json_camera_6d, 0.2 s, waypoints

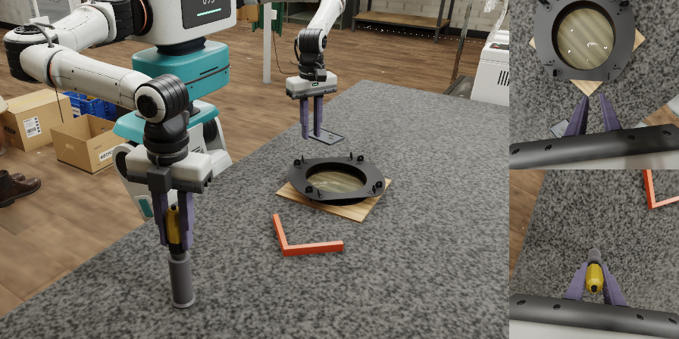R -136 121 788, 0 87 50, 96 15 -25, 30. L 159 -102 1274, 6 87 49, -94 21 -26, 24. Base. Camera 1400, 0 -87 -49
{"right": {"position": [-0.136, 0.121, 0.788], "rotation": [0.288, -0.475, 0.832, 0.958, 0.146, -0.249], "gripper": 0.030}, "left": {"position": [0.159, -0.102, 1.274], "rotation": [0.323, 0.452, -0.832, -0.945, 0.206, -0.255], "gripper": 0.024}, "base": [0.000, 0.000, 0.000]}

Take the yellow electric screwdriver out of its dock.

{"right": {"position": [-0.137, 0.118, 0.786], "rotation": [0.288, -0.475, 0.832, 0.958, 0.146, -0.249], "gripper": 0.019}, "left": {"position": [0.159, -0.102, 1.274], "rotation": [0.323, 0.452, -0.832, -0.945, 0.206, -0.255], "gripper": 0.024}, "base": [0.000, 0.000, 0.000]}
